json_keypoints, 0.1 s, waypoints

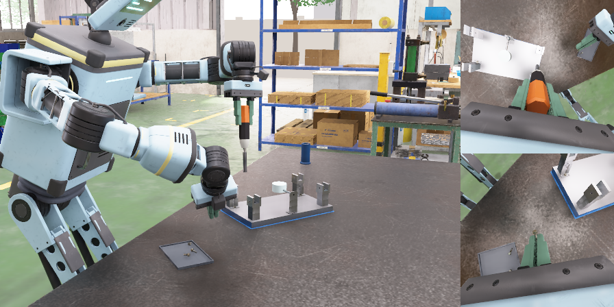R 510 -179 86, -21 56 -80, 81 56 18, 3. L 535 58 301, 8 -19 -98, -69 -72 9, 30. Base. Camera 919 -1448 558, -27 94 -22, 96 27 0
{"right": {"points": [535.2, -246.6, 181.8, 501.1, -185.8, 83.5, 519.4, -173.2, 87.6]}, "left": {"points": [525.7, 80.6, 418.9, 517.8, 39.8, 303.6, 552.2, 75.5, 299.3]}, "base": [0.0, 0.0, 0.000]}

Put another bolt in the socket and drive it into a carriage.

{"right": {"points": [564.6, -223.4, 178.2, 523.3, -140.0, 101.8, 542.1, -133.1, 101.7]}, "left": {"points": [480.1, 13.5, 377.7, 492.6, -45.8, 273.6, 506.6, -32.2, 269.5]}, "base": [0.0, -0.2, 0.000]}
